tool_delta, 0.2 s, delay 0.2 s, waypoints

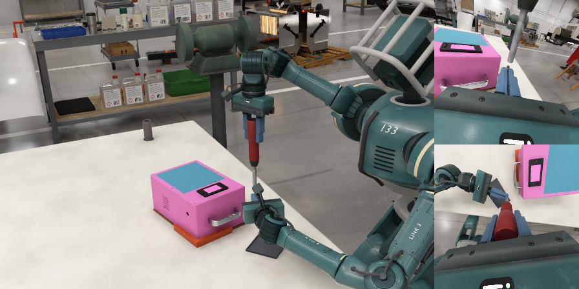R 78 511 1310, -2 100 -2, -67 0 74, 34. L 79 701 1301, -14 9 99, 99 0 14, 2. Base. Camera 833, -2 38 93, 100 5 0

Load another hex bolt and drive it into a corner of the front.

R500500512500501500466 L500500500500500500498 B500500500
